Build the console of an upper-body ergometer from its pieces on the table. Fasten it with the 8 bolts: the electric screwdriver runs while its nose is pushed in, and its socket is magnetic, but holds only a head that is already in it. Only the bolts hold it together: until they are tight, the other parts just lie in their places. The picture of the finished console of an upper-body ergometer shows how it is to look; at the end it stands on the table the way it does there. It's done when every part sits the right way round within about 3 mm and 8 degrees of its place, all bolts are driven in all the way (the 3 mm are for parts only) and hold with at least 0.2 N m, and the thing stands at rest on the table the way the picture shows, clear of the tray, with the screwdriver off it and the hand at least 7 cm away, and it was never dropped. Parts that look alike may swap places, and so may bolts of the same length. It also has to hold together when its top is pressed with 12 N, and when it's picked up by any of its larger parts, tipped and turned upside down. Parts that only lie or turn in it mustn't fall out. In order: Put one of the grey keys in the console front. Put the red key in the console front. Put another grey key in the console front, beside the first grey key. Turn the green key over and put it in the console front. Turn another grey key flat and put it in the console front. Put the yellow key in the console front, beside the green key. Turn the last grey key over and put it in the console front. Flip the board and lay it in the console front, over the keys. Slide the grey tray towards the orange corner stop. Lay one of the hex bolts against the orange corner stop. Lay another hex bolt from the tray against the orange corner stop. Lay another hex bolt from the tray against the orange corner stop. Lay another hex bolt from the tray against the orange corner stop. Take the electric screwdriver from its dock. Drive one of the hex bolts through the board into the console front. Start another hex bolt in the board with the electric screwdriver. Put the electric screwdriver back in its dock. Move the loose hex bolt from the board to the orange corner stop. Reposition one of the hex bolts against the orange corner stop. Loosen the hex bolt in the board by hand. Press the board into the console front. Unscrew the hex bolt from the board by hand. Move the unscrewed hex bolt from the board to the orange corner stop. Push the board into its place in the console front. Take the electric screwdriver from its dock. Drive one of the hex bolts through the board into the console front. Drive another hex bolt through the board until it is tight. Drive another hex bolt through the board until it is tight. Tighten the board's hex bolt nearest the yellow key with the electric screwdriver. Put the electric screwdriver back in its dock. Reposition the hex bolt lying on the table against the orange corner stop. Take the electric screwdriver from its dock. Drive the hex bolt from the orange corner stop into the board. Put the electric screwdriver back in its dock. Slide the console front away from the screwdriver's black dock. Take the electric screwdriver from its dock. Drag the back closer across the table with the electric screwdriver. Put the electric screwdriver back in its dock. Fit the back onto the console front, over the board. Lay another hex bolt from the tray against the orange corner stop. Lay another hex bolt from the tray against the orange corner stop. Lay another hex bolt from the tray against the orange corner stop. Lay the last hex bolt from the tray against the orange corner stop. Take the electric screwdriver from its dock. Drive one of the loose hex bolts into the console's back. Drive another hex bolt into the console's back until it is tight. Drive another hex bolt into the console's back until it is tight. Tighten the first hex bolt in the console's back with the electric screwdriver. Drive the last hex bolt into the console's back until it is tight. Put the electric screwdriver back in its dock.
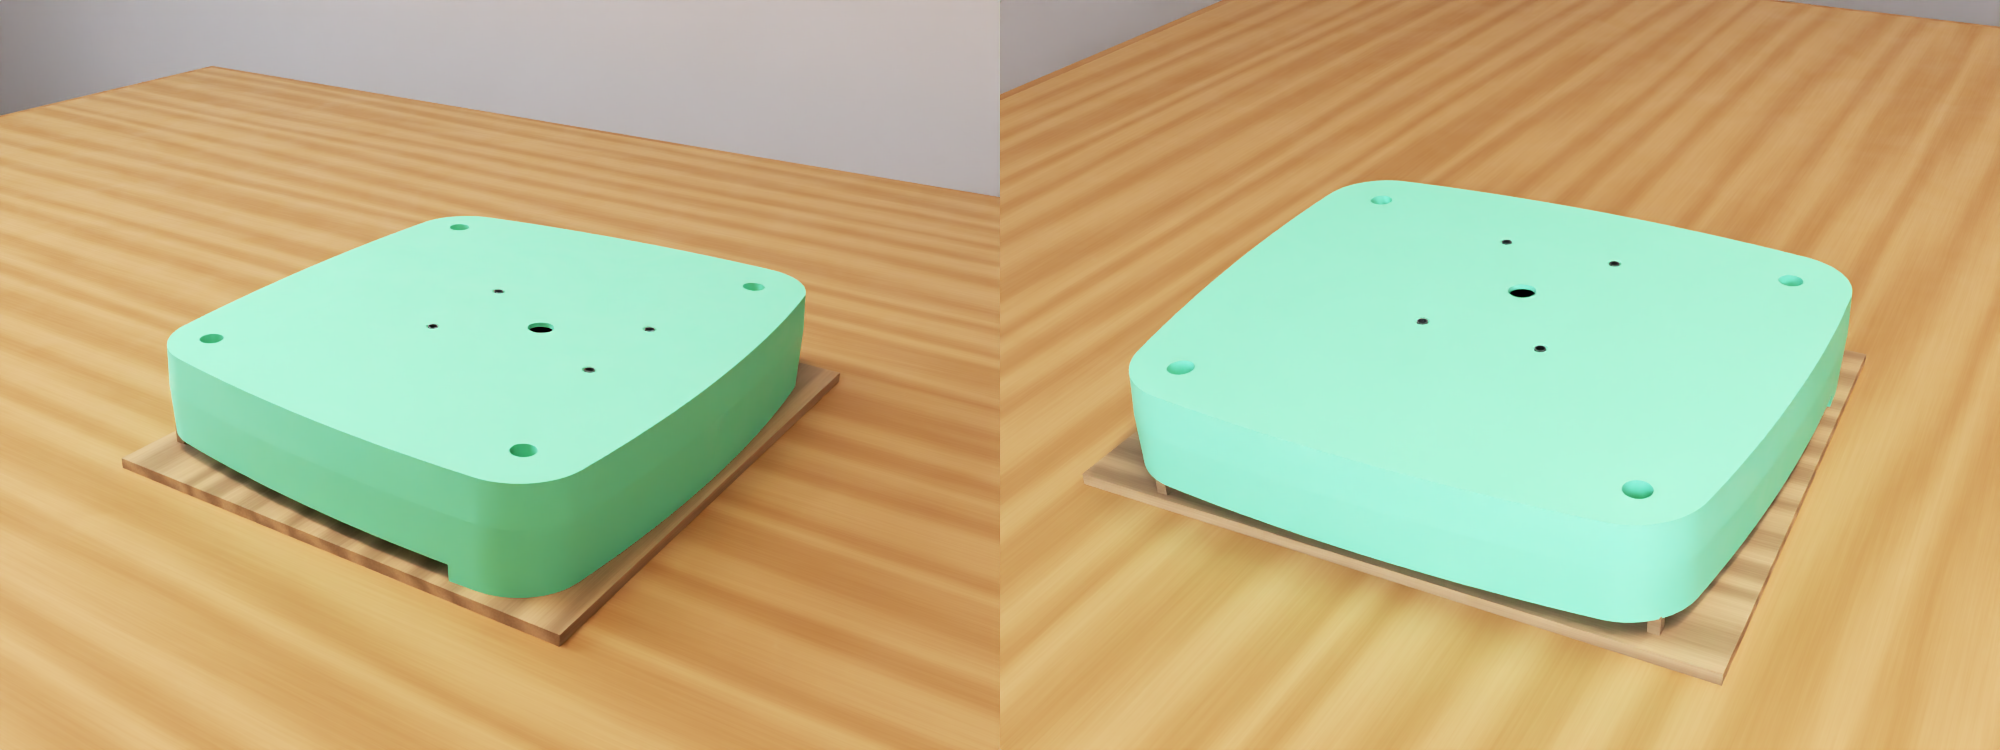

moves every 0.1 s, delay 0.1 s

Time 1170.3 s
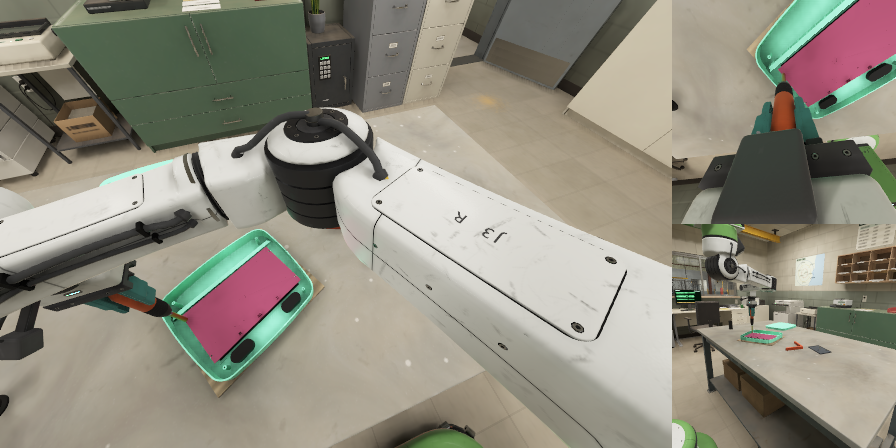C555 R414600279500600499594500534030e498536294 E480556

R501503501
hold
hold
hold
R500503501
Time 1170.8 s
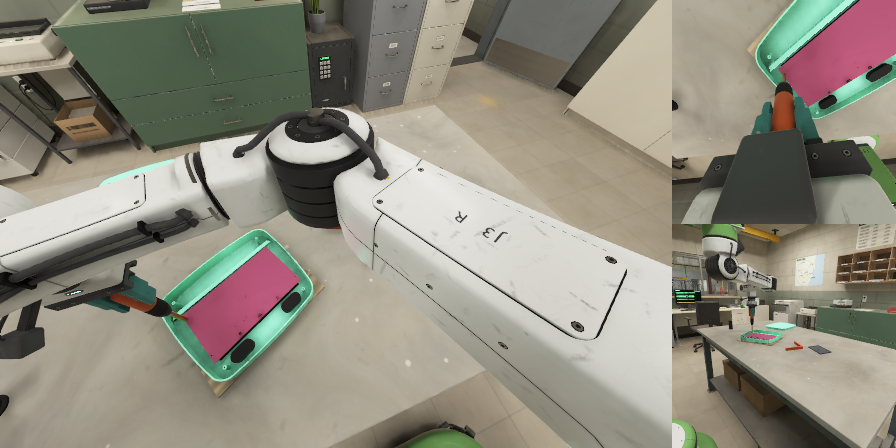C555 R414601279500600499594500534030e498537294 E480556

hold
hold
R500503501
R499503500
hold
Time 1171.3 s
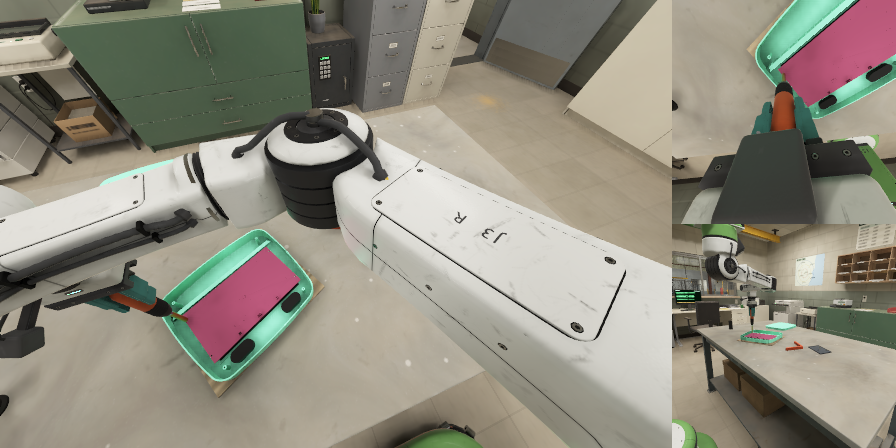C555 R414601279500600498594500534030e498537294 E480556

hold
R500502500
hold
hold
hold
